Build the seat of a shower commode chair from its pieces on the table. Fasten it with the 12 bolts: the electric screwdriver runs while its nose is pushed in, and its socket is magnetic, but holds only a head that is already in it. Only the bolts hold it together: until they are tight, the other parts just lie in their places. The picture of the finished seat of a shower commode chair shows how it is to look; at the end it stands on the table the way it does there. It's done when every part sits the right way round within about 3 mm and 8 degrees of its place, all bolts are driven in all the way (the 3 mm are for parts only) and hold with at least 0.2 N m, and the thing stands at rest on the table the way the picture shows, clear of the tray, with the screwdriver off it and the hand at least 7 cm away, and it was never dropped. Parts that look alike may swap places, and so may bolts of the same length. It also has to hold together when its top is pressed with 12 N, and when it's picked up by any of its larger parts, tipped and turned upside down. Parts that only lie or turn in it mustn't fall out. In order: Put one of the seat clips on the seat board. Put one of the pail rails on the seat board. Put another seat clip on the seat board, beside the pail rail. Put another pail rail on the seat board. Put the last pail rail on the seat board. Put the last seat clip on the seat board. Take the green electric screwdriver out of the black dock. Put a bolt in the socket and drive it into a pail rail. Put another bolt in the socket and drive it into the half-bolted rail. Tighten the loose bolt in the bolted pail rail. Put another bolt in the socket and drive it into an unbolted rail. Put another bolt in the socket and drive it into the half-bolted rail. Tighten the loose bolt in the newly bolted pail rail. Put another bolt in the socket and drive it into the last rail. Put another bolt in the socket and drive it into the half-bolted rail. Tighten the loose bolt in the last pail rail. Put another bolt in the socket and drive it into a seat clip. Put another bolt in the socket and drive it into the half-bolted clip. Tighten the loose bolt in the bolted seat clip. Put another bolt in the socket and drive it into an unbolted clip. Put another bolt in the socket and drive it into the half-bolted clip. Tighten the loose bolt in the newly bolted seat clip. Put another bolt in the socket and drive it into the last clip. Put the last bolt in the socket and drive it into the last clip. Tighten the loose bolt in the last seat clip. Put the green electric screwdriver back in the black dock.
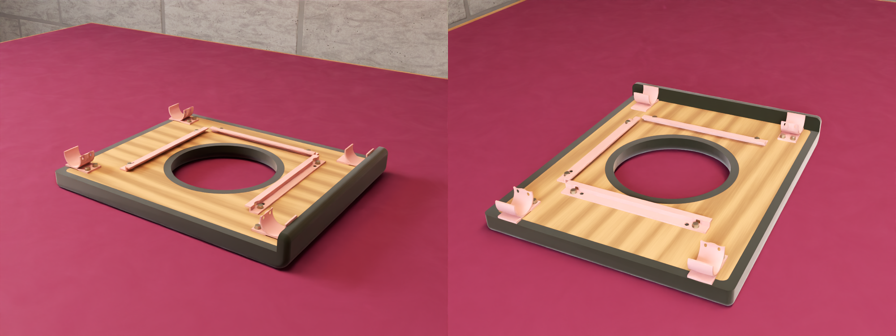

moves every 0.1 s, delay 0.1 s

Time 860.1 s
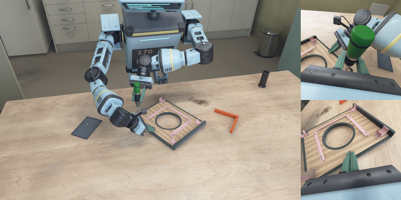C537 R502711469569566530540499408002e427665520 L481681489479555419403500525031e568639537

hold
hold
hold
hold
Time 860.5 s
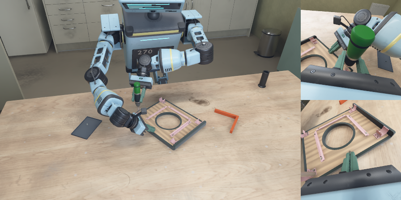C537 R502711469569566530540499408002e427665520 L481681489479555419403501525031e568639537

hold
hold
hold
hold
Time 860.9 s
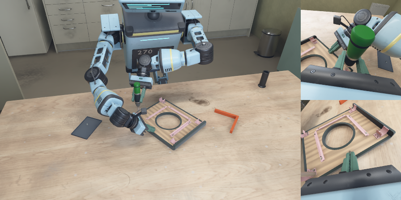C537 R502711469569566530540499408002e427665520 L481681489479555419403500525031e568639537

hold
hold
hold
hold
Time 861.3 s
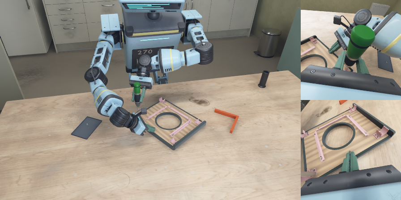C537 R502711469569566530540499408002e427665520 L481681489479555419403500525031e568639537

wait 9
L500505499
L500501499
L500497499
L500495499
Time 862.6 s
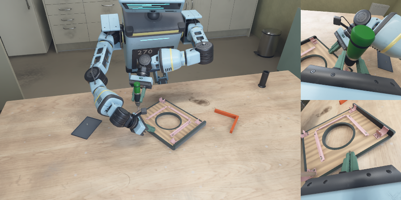C537 R502711469569566530540499408002e427665520 L481680489479555419403500525031e568639537

L501492499
L502486499
L502484499
L501486499
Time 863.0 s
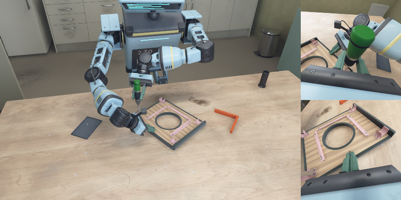C537 R502711469569566530540500408002e427665520 L481675489479555419403501525031e569636537

R499505500 L503487499501499501500
R499501500 L510486499504496503500
R499494502 L518486498508491505500
R499483505501502501500 L527489498513485508500
